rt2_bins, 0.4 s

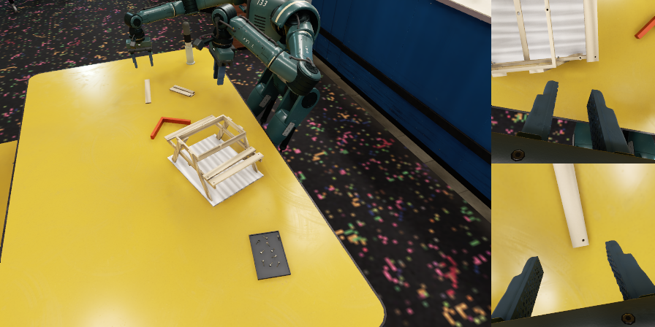R 587 -284 104, -1 3 -100, 99 -12 -1, 64. L 385 304 301, 14 -4 -99, 0 -100 4, 31. Base. Camera 667 1276 885, -26 -66 -70, -93 37 0

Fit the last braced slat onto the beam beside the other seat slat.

0 133 122 121 125 128 127 107 128 128 128 128 128 128 183 128 128 128
